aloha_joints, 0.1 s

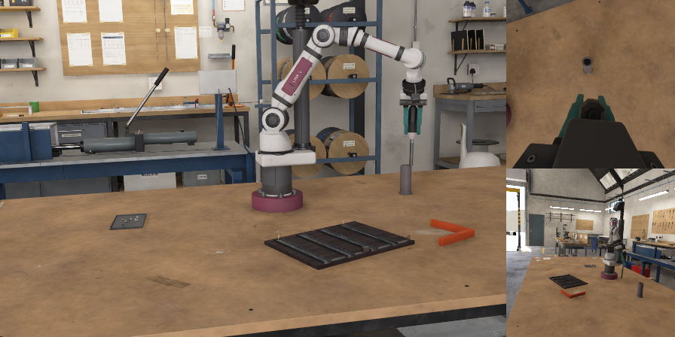R joints -67 26 86 0 81 -117, 84 436 241, -34 16 -93, 46 89 -1, 27. Camera 1698 -378 447, -97 17 -18, 18 98 -3
[-1.174, 0.458, 1.504, 0.007, 1.413, -2.048, 0.34]

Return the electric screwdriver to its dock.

[-1.279, 0.490, 1.454, 0.030, 1.417, -2.029, 0.00]
